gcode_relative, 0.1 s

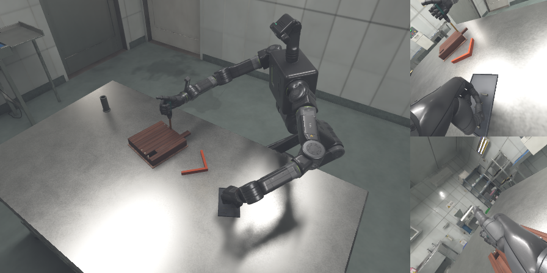R 705 163 223, 17 98 -2, 98 -17 4, 0, tips 66 94 80, 22 46 72, 5 44 72, -11 42 71, -29 46 72. L 434 585 12, -3 5 -100, -54 84 6, 0, tips 18 -39 106, 20 -51 108, 7 -45 64, -10 -43 57, -22 -41 52. Base. Camera 641 1258 1059, -9 -73 -68, -99 11 1

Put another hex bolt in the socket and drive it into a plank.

G4 P0
